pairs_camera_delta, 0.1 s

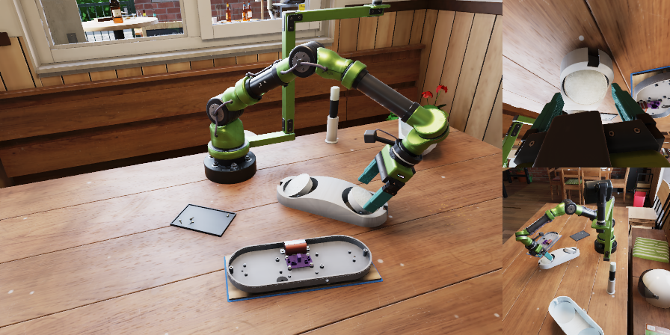R 290 61 852, -40 68 62, -12 63 -77, 92. Camera 556, -5 -87 -49

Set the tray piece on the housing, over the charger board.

position x=+0 y=+1 z=+1
